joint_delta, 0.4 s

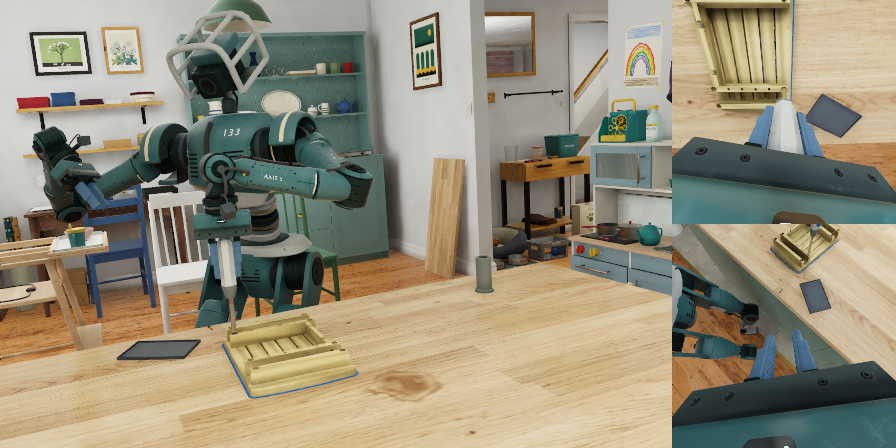R joints 45 52 -20 120 105 -96 135, 375 -173 303, 0 64 -77, 97 17 15, 24. L joints 64 47 -57 97 74 -105 -106, 482 255 174, 0 0 -100, 51 -86 0, 30. Torso joints 387. Base. Camera 1465 946 447, -90 -41 -16, -40 91 -8

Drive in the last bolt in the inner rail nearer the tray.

R501499499499499500500500 L488499495494491514495470 B500500500
